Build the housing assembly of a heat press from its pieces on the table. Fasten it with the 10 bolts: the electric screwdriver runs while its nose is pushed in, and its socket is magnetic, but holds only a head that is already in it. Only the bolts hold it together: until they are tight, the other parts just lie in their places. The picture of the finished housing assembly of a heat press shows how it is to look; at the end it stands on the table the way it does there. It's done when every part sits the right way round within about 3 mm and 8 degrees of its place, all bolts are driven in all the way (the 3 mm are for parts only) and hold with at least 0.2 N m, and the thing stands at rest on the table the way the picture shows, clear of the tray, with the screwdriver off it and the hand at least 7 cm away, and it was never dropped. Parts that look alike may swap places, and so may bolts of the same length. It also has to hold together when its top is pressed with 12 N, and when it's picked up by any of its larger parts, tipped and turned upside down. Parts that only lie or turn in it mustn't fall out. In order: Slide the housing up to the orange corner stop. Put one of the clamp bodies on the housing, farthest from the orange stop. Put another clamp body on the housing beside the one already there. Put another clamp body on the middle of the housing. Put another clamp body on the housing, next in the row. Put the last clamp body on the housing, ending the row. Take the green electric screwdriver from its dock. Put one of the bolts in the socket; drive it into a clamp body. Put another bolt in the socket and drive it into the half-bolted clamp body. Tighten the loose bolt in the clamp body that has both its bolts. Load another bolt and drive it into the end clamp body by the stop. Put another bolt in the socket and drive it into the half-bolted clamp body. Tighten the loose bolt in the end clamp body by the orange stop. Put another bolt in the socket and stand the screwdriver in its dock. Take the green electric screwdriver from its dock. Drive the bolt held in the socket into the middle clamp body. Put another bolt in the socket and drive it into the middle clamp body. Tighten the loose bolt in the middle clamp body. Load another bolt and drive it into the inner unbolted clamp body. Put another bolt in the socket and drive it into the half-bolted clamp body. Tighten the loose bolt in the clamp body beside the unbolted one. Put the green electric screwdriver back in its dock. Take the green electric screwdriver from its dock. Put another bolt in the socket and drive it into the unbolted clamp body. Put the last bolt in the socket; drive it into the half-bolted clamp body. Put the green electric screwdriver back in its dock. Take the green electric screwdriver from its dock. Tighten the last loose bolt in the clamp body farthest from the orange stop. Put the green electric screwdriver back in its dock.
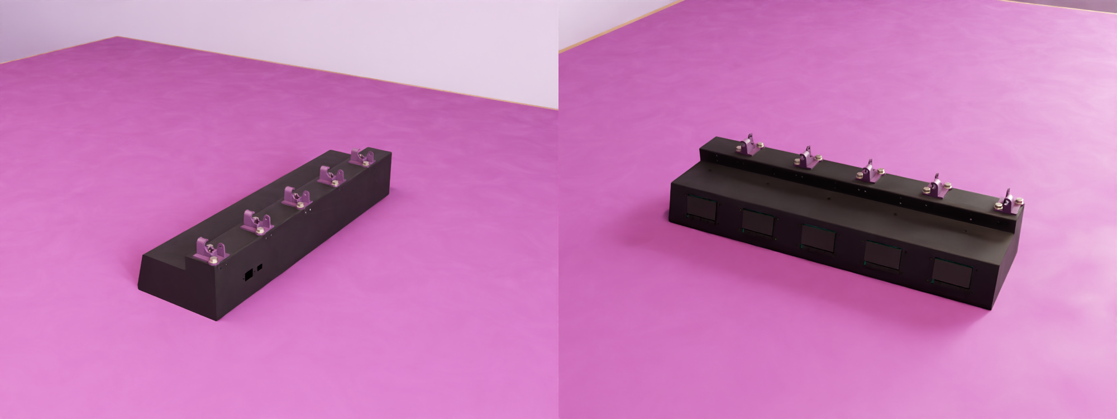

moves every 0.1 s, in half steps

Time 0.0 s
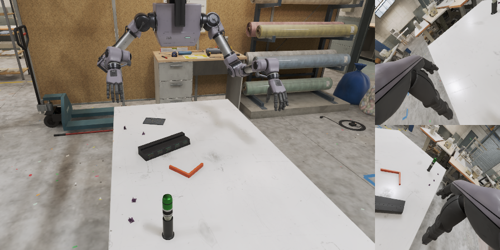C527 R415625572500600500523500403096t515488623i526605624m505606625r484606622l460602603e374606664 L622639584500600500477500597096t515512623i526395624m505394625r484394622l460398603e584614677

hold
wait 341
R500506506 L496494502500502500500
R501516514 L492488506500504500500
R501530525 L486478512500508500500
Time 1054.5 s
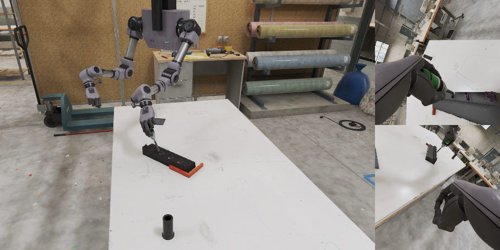C527 R356676648500600501553501415000t516541608i521550609m505544570r489541562l473538556e388636730 L456668552536593490510506599028t514475624i522432625m505432625r488457556l472460551e476623653

Li499518494m499518492
Li499518494m499518492
Li499518493m499518492
Li499518493m499518492
Li499518494m499518492
Lt503466487i499520493m499519491
Lt503465487i499520493
Li499520493
Li499520493
Li499520493
Li499520493
Li499520493
Li499520493
Lt504466487i499520493
Li499520493
Li499520493
Li499520493
Li499520493
Li499520493
Li499520493
Li499520493
Li499520493
Li499520493
Li499520493
Li499520493
Li499520493
Li499520493
Li499520493
Li499520493
Li499520493
Li499520493
Li499520493
Li499520493
Li499520493
Li499520493
Li499520493
Li499520493
Li499520493
Li499520493
Li499520493
Li499520493
Li499520493
Li499520493
Li499520493
Li499520493
Li499520493
Li499520493
Li499520493
Li499520493
Li499520493
Li499520493
Li499520493
Li499520493
Li499520493
Li499520493
Li499520493
Li499520493
Lt503465487i499520493
Li499520493
Li499520493
Lt504466487i499520493
Li499520493
Li499520493
Li499520493
Li499520493
Li499520493
Li499520493
Li499520493
Li499520493
Li499520493
Li499520493
Li499520493
Li499520493
Li499520493
Li499520493
Li499520493
Li499520493
Li499520493
Li499519493
Li499519493
Li499520493
Lt503466487i499520493
Li499520493
Li499520493
Li499520493
Li499520493
Li499520493
Li499520493
Li499519493
Li499519493
Li499520493
Li499520493
Li499520493
Li499520493
Li499520493
Li499520493
Li499519493
Li499519493
Li499520493
Li499520493
Li499520493
Li499520493
Li499520493
Li499519493
Li499519493
Li499520493
Li499520493
Li499520493
Li499520493
Li499520493
Li499519493
Li499519493
Li499519493
Li499520493
Li499520493
Li499520493
Li499520493
Li499519493
Li499519493
Li499519494
Li499520493
Li499520493
Li499520493
Li499519494
Li499519494
Lt503467488i499519494
Li499519494
Li499519494
Li499519493m499519491
Lt503468489i499519494
Li499519494
Li499519494
Li499519494m499518492
Li500518494m499518492
Li500518494m499518492
Lt503469489i500518494m499518492
Li500518494m499518492
Li500518494m499518492
Lt503468489i499518494m499518492
Li499519494m499518492
Li499518494m499518492
Li499518494m499518492
Li500518494m499518492
Li500518494m499518492
Li500518494m499518492
L500496500i500518494m499518492
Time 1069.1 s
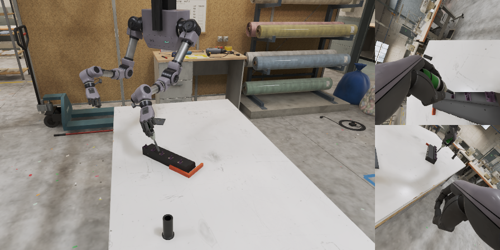C527 R356676648500600501553501415000t516541608i521550609m505544570r489541562l473538556e388636730 L456668552536593490510506599028t514475624i522432625m505432625r488457556l472460551e476623653

R500500503500504500500t500499500i500501500m500500501r500500501l500500501 L500486500i500518494m499518492
R498502509500510500500t500497500i500505500m500500503r500499503l500500502 L497474500i500518494m499518492
R495504514500520500500t500496501i501507501m500500504r500499504l500500503 L496458502501504501500i500518494m499518492
R493504520500526503500 L492448503501510501500i500518494m499518492
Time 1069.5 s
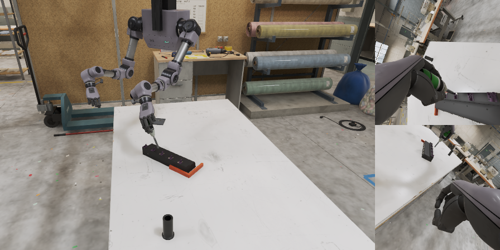C527 R355676650500600501544501410000t516538608i522555609m505544573r489540565l473538559e389637733 L456662552535593490512506599028t514475624i522432625m505432625r488457556l472460551e476623654

R493506526500532503500t500498500 L486450509502518504500i500518494m499518492
R492506530500536503500 L480460517503524506500i500518494m499518492
R490504532501538501500 L474468517505528507500i500518494m499518492
R490502529501538501500 L470472516503532508500i500518494m499518492
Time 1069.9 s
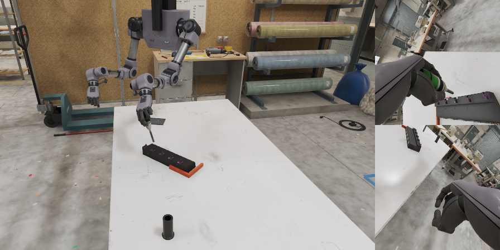C527 R353677657499600502518502402000t516536608i522557610m505544574r489540566l473538559e393639742 L450654555529595486531505595028t514475624i522432625m505432625r488457556l472460551e475624657

R492502527500538503500 L470472516505534510500i500518494m499518492
R492504530500538503500 L470472519505534510500i500518494m499518492
R493506529500538503500 L470472516505534510500i500518494m499518492
R492506527502536504500 L470474516505534510500i500518494m499518492
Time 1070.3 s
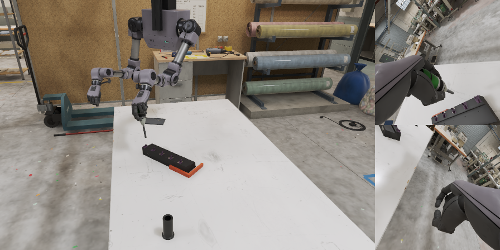C527 R351678663498600503489502401000t516536608i522557610m505544574r489540566l473538559e398640750 L443649559518597483554505584028t514475624i522432625m505432625r488457556l472460551e476625658

R493506529502536504500 L471474514505534510500i500518494m499518492
R492506530500538503500 L470474516505534510500i500518494m499518492
R492506533500538503500 L470472516505534510500i500518494m499518492
R493506532501536501500 L470474516505532510500i500518494m499518492
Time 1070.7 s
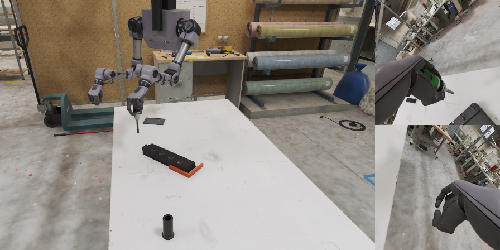C527 R349679670497600504462502407000t516536608i522557610m505544574r489540566l473538559e405641755 L436644563507598483573507568028t514475624i522432625m505432625r488457556l472460551e477625657

R493506532501538501500 L470472516505534510500i500518494m499518492
R492506530502538504500 L470472516505534510500i500518494m499518492
R490506529502538504500 L471472514505534510500i500518494m499518492
R490506526500538503500 L472474513505534510500i500518494m499518492
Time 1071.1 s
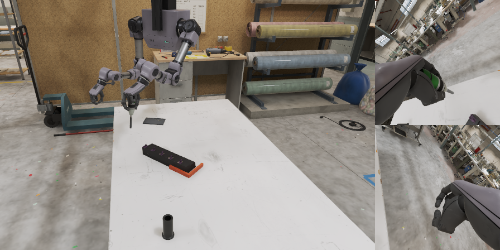C527 R347680677497600505438502422000t516536608i522557610m505544574r489540566l473538559e411641758 L430638566496599485587510548028t514475624i522432625m505432625r488457556l472460551e477623653

R490506529501538501500 L471472514505534510500i500518494m499518492
R490506532503538503500 L470474516506534511500i500518494m499518492
R490504532502536504500 L468474514508532510500i500518494m499518492
R492502530500538503500 L470474513506534508500i500518494m499518492
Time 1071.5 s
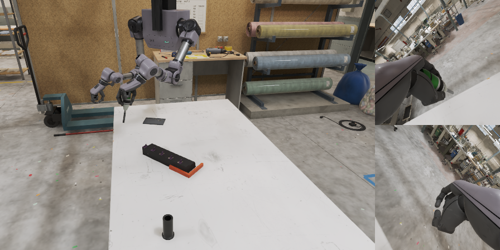C527 R345681684497600507418501443000t516536608i522557610m505544574r489540566l473538559e415641759 L422633570486599491596515525028t514475624i522432625m505432625r488457556l472460551e478620648

R492502530501538501500 L470474513505534510500i500518494m499518492
R493502529503538503500 L471474511505532510500i500518494m499518492
R493504529502538504500 L471474511505534510500i500518494m499518492
R492506530500538503500 L471472511505534510500i500518494m499518492
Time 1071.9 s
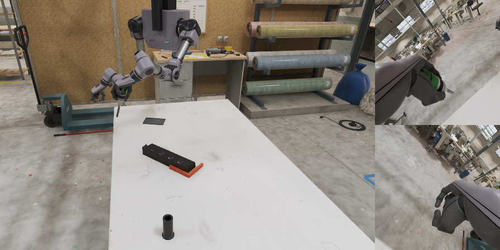C527 R344682690497600508405500469000t516536608i522557610m505544574r489540566l473538559e417641759 L416628573478598499598522500028t514475624i522432625m505432625r488457556l472460551e477614641

R490506529501536501500 L471474514505534510500i500518494m499518492
R489506530501536501500 L470476516505534510500i500518494m499518492
R490504529501536501500 L471476514505532510500i500518494m499518492
R489504530503538503500 L468476514505532510500i500518494m499518492
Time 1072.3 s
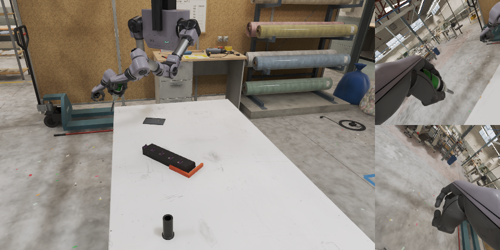C527 R342683697499600509400499496000t516536608i522557610m505544574r489540566l473538559e416641759 L409623577472596508593529477028t514475624i522432625m505432625r488457556l472460551e475607635

R489504527503538503500 L468478514506534508500i500518494m499518492
R492504527501536501500 L468478514506534508500i500518494m499518492
R492504527500534503500 L471476514503532508500i500518494m499518492
R494504524500532503500 L474478514503528508500i500518494m499518492
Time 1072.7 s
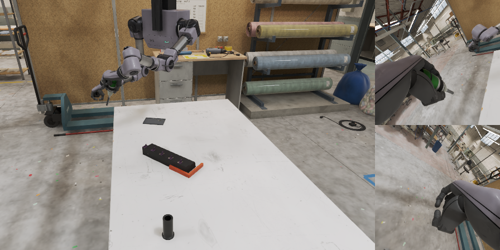C527 R340684703499600510403497523000t516536608i522557610m505544574r489540566l473538559e414641759 L402619581470593519582536456028t514475624i522432625m505432625r488457556l472460551e470595630

R495502517501524501500 L481484510503520506500i500518494m499518492
R493498510503516500500 L489488506502514504500i500518494m499518492
L494492503i500518494m499518492
R499500501500502500500 Li500518494m499518492
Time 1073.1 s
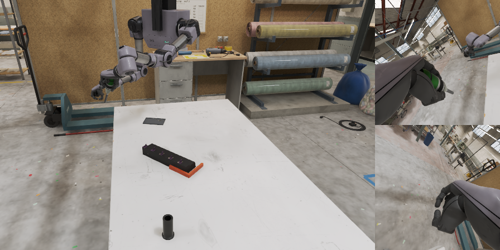C527 R339684705500599511406497533000t516536608i522557610m505544574r489540566l473538559e412641758 L400617582469592523577539449028t514475624i522432625m505432625r488457556l472460551e468588627

Li500518494m499518492
Li500518494m499518492
Li500518494m499518492
Li500518494m499518492
Li500518494m499518492
Li500518494m499518492
Li500518494m499518492 B497501505
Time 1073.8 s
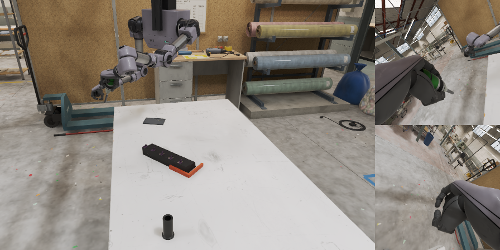C527 R339684705500599511406497533000t516536608i522557610m505544574r489540566l473538559e412641758 L400617582469592522577538450028t514475624i522432625m505432625r488457556l472460551e468588627

Li500518494m499518492 B493503514
Li500518494m499518492 B487505524
Li500518494m499518492 B482508534
Li500518494m499518492 B477510543
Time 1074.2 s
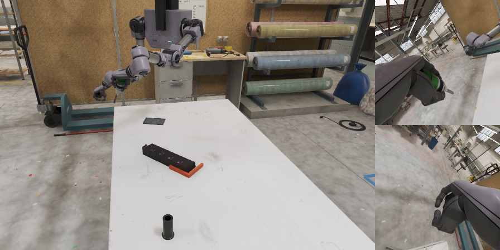C527 R346684699499599511403496525000t516536608i522557610m505544574r489540566l473538559e414641757 L417617581467592520581538456028t514475624i522432625m505432625r488457556l472460551e478588631

Li500518494m499518492 B473511552
Li500518494m499518492 B469512558
Li500518494m499518492 B465513565
Li500518494m499518492 B462514570
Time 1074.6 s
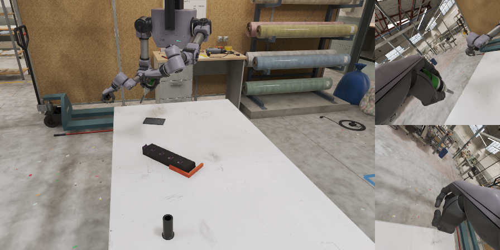C527 R365684688497599510400496507000t516536608i522557610m505544574r489540566l473538559e421641758 L457617585464592513588538472028t514475624i522432625m505432625r488457556l472460551e506588644

Li500518494m499518492 B460514575
Li500518494m499518492 B458515578
Li500518494m499518492 B457515579
Li500518494m499518492 B456515581
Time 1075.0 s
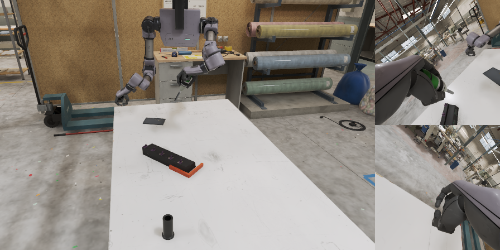C527 R392684680495599510401496483000t516536608i522557610m505544574r489540566l473538559e429641760 L505617601462592504592538493028t514475624i522432625m505432625r488457556l472460551e539588670

Li500518494m499518492 B457515580
Li500518494m499518492 B458515579
Li500518494m499518492 B460515576
Li500518494m499518492 B462514571
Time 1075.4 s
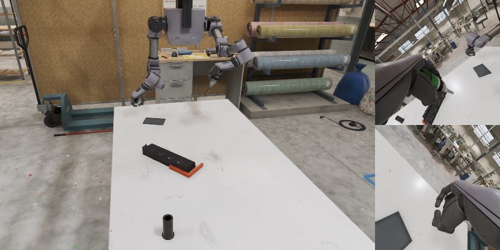C527 R420684677493599508408496461000t516536608i522557610m505544574r489540566l473538559e437641764 L548617627462592495591538515028t514475624i522432625m505432625r488457556l472460551e565588702

Li500518494m499518492 B466513564
Li500518494m499518492 B468512559
Li500518494m499518492 B472511552
Li500518494m499518492 B478509543
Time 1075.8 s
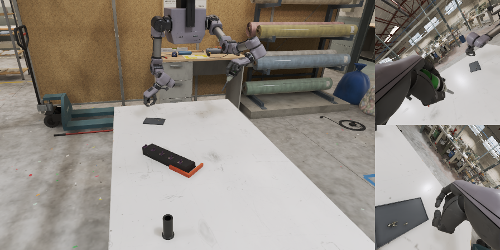C527 R439684680491599507416497446000t516536608i522557610m505544574r489540566l473538559e442641769 L574617652463592489587538530028t514475624i522432625m505432625r488457556l472460551e579588730

Li500518494m499518492 B482507535
Li500518494m499518492 B487505524
Li500518494m499518492 B493503514
Li500518494m499518492
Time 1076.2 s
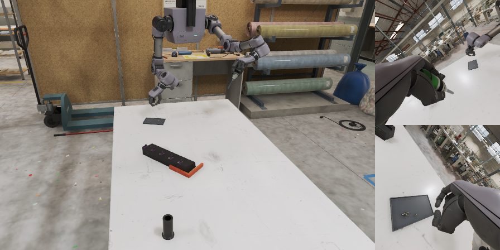C527 R447684682491599506420497440000t516536608i522557610m505544574r489540566l473538559e444641771 L583617663464592487585539536028t514475624i522432625m505432625r488457556l472460551e584588744

Li500518494m499518492
Li500518494m499518492
Li500518494m499518492
Li500518494m499518492
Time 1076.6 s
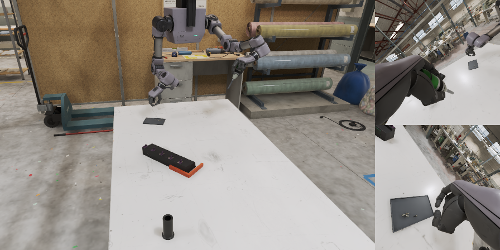C527 R446684681491599506420497440000t516536608i522557610m505544574r489540566l473538559e444641771 L583617662464592487585538535028t514475624i522432625m505432625r488457556l472460551e584588743

Li500518494m499518492
Li500518494m499518492
Li500518494m499518492
Li500518494m499518492
Li500518494m499518492
Li500518494m499518492
Li500518494m499518492
Li500518494m499518492
Li500518494m499518492
Li500518494m499518492
Li500518494m499518492
Li500518494m499518492
Li500518494m499518492
Li500518494m499518492
Li500518494m499518492
Li500518494m499518492
Li500518494m499518492
R500502500 Li500518494m499518492
R500512500 Li500518494m499518492
R500524500 Li500518494m499518492
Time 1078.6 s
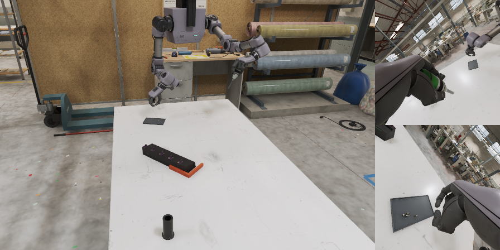C527 R446685681491599506420497440000t516536608i522557610m505544574r489540566l473538559e444641771 L583617662464592487585538535028t514475624i522432625m505432625r488457556l472460551e584588743

R501542499 Li500518494m499518492
R501556499 Li500518494m499518492
R500562500 Li500518494m499518492
R499560499 Li500518494m499518492
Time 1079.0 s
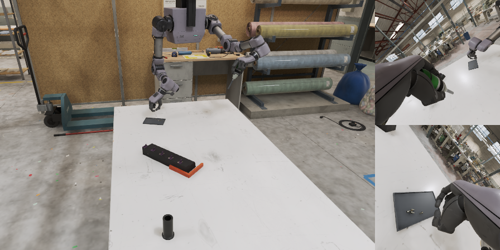C527 R446696681491599506420497440000t516536608i522557610m505544574r489540566l473538559e445641771 L583617662464592487585538535028t514475624i522432625m505432625r488457556l472460551e584588743

R500544500 Li500518494m499518492
R501528501 Li500518494m499518492
R503514503 Li500518494m499518492
Li500518494m499518492
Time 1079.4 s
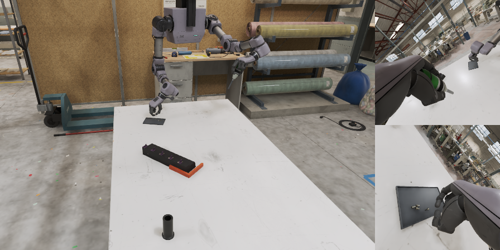C527 R447703682491599506420497440000t516536608i522557610m505544574r489540566l473538559e446641770 L583617662464592487585538535028t514475624i522432625m505432625r488457556l472460551e584588743

R501500499 Li500518494m499518492
Li500518494m499518492
Li500518494m499518492
Li500518494m499518492
Li500518494m499518492
Li500518494m499518492
Li500518494m499518492
Li500518494m499518492
Li500518494m499518492
Li500518494m499518492
Li500518494m499518492
Li500518494m499518492
Li500518494m499518492
R503504497 Li500518494m499518492
R503510494 Li500518494m499518492
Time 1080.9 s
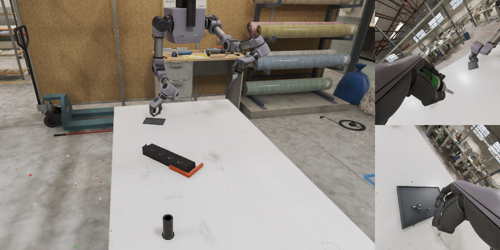C527 R447704681491599506420497440000t516536608i522557610m505544574r489540566l473538559e446641770 L583617662464592487585538535028t514475624i522432625m505432625r488457556l472460551e584588743

R507516490 Li500518494m499518492
R506522487 Li500518494m499518492
R507522490 Li500518494m499518492
R503516494 Li500518494m499518492
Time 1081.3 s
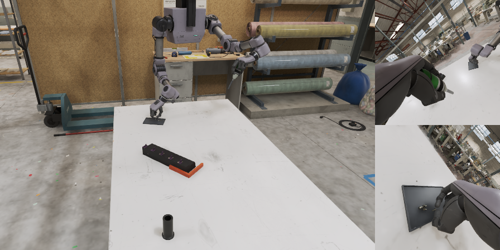C527 R448708679491599506420497440000t516536608i522557610m505544574r489540566l473538559e448641767 L583617662464592487585538535028t514475624i522432625m505432625r488457556l472460551e584588743

R501512499 Li500518494m499518492
R500508500 Li500518494m499518492
R500504500 Li500518494m499518492
Li500518494m499518492
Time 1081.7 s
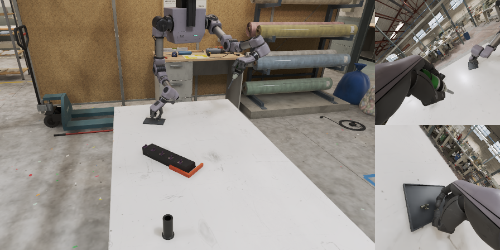C527 R448710679491599506420497440000t516536608i522557610m505544574r489540566l473538559e448641766 L583617662464592487585538535028t514475624i522432625m505432625r488457556l472460551e584588743

Li500518494m499518492
Li500518494m499518492
Li500518494m499518492
Li500518494m499518492
Li500518494m499518492
Li500518494m499518492
R501502499 Li500518494m499518492
Li500518494m499518492
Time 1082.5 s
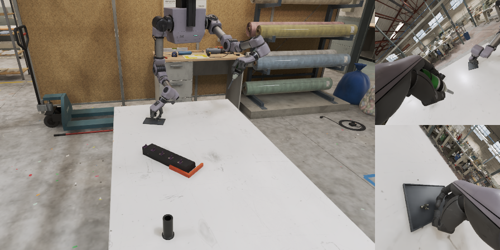C527 R448710679491599506420497440000t516536608i522557610m505544574r489540566l473538559e448641766 L583617662464592487585538535028t514475624i522432625m505432625r488457556l472460551e584588743

R500502500 Li500518494m499518492
R500504500 Li500518494m499518492
Li500518494m499518492
Li500518494m499518492
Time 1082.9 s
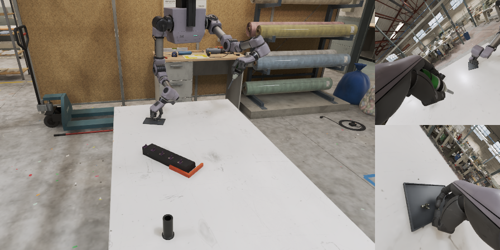C527 R448711679491599506420497440000t516536608i522557610m505544574r489540566l473538559e448641766 L583617662464592487585538535028t514475624i522432625m505432625r488457556l472460551e584588743

R500502500 Li500518494m499518492
Li500518494m499518492
R500502500 Li500518494m499518492
Li500518494m499518492
R500500500t500499501i500501500 Li500518494m499518492
Li500518494m499518492
Li500518494m499518492
Li500518494m499518492
Li500518494m499518492
Li500518494m499518492
Li500518494m499518492
Li500518494m499518492
Rt499499500 Li500518494m499518492
Li500518494m499518492
R500502500 Li500518494m499518492
R501504499t500501500i500498500 Li500518494m499518492
Rt500504500i499495500 Li500518494m499518492
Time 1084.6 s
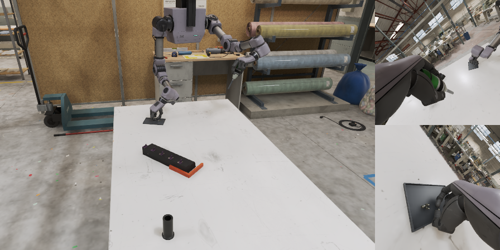C527 R448711679491599506420497440000t515536608i522557610m505544574r489540566l473538559e448641766 L583617662464592487585538535028t514475624i522432625m505432625r488457556l472460551e584588743

R501502501 Li500518494m499518492
Rt500504500i499495500 Li500518494m499518492
Rt500503500 Li500518494m499518492
Rt500500501 Li500518494m499518492
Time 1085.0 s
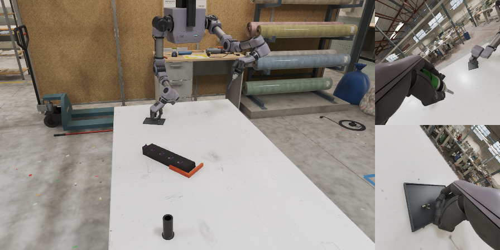C527 R448711679491599506420496440000t515540608i521552610m505544574r489540566l473538559e448641766 L583617662464592487585538535028t514475624i522432625m505432625r488457556l472460551e584588743

Rt501501499i500498499m500500499r500500499l500500499 Li500518494m499518492
Rm500500497r500500497l500500498 Li500518494m499518492
Rt501502499i500497499l500500497 Li500518494m499518492
Rm500500497r500500497 Li500518494m499518492
